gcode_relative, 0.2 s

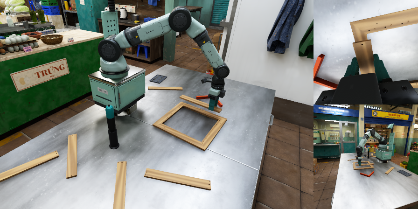R 507 218 77, 0 0 -100, -8 -100 0, 38. Camera 711 -725 649, -45 72 -53, 84 54 2

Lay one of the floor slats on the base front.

G91 G1 X10.8 Y-17.8 Z-10.9 A0.1 B0.1 C0.4 S28.1
